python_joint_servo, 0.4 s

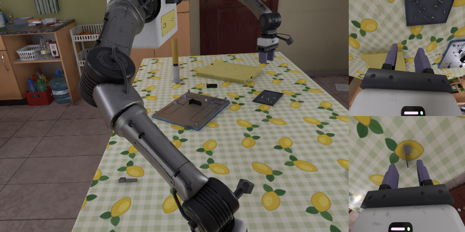R joints 26 76 -56 55 119 -63 72, 367 -689 48, 12 32 -94, 94 -34 1, 44. L joints 92 51 -117 108 84 -66 20, 481 270 163, 0 -1 -100, -62 -79 0, 42. Torso joints 377. Base. Camera 389 -1094 571, -24 85 -47, 97 24 -6
right.servo_j([0.458, 1.318, -0.976, 0.958, 2.069, -1.102, 1.257])
right.gripper.move(0.044)
left.servo_j([1.612, 0.887, -2.036, 1.886, 1.458, -1.146, 0.354])
left.gripper.move(0.042)
torso.move(0.377)
base.move(0.000, 0.000, 0.000)

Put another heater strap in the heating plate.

right.servo_j([0.450, 1.260, -0.973, 0.878, 2.064, -1.096, 1.212])
right.gripper.move(0.015)
